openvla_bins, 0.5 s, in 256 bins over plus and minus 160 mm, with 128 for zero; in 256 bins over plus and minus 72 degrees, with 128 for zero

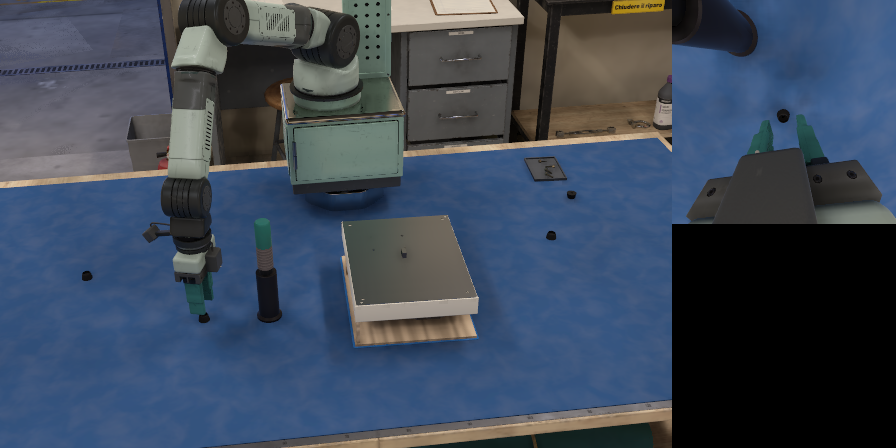R -252 144 1659, 4 85 52, -20 51 -83, 36. Camera 1024, -3 -85 -52

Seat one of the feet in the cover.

128 133 132 127 128 129 86
